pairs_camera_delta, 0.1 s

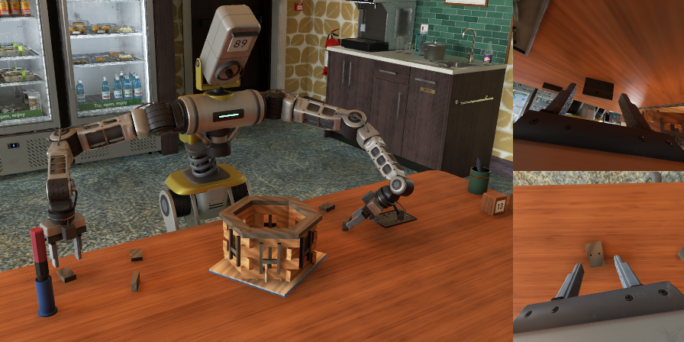R -532 246 1547, -2 94 35, 73 -23 65, 56. L 330 165 1869, -66 56 50, -39 31 -86, 78. Base. Camera 827, 1 -94 -34

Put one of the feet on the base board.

R: position x=-6 y=+16 z=+3 rotation rx=-0.5 ry=+2.3 rz=+1.0 | L: position x=+0 y=+1 z=+1 | base forward=+0 left=+0 turn_left=+0.0
